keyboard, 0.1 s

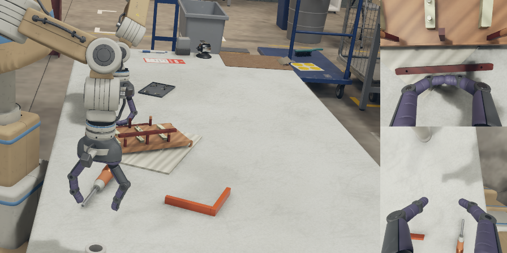R -135 628 1155, 0 100 0, -97 0 25, 62, tips 0 -40 146, 0 39 146. L -152 731 1845, 9 98 -15, -87 0 -49, 0, tips 0 7 129, 0 -4 130. Base. Camera 739, 3 36 93, 100 -9 0

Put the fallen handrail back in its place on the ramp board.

L> d1 r16 w1 thumb 0 9 2 index 0 -12 5
